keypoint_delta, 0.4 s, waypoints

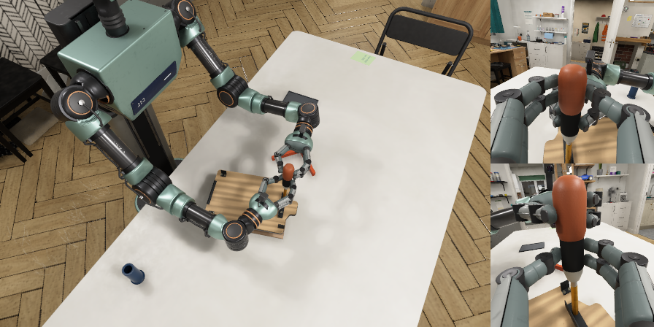R 82 884 518, 66 1 75, 75 1 -66, 22, tips 0 -20 145, 12 20 146, -12 20 146. L 89 835 527, -36 1 -93, -93 -2 36, 27, tips 0 22 145, 12 -22 146, -12 -22 146. Base. Camera 1088, -4 83 56, 100 5 0

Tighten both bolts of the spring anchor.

R500507500511500490489500510t500532483i500475489m500473488 L501508501513500495486500505t500467483i500527488m500526490 B500500500
